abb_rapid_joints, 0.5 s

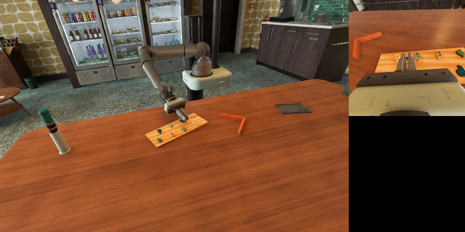R joints 104 85 64 118 36 8 44, 499 -256 46, 88 33 -34, 36 -93 0, 6. Torso joints 472. Base. Camera 1220 -443 522, -84 15 -53, 22 97 -8
MoveAbsJ [104.1,84.5,64.0,118.4,35.7,7.6,44.2], vmax, fine, tool0;
g_MoveTo 6.1;
Set_torso [472.3];
Set_base [0.0,0.0,0.0];

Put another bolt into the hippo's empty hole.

MoveAbsJ [102.0,83.9,63.6,115.5,36.0,9.1,45.1], vmax, fine, tool0;
g_MoveTo 3.5;
Set_base [0.0,-0.1,0.0];
